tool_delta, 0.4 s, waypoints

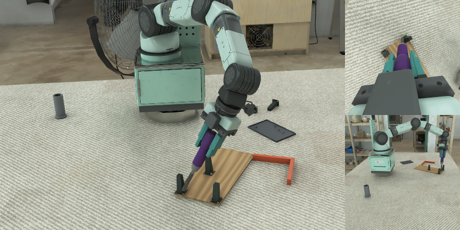R 63 672 1220, -42 90 6, -62 -33 71, 35. Camera 840, -2 42 91, 100 4 0

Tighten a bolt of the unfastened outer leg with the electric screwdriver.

R500500499500500500490
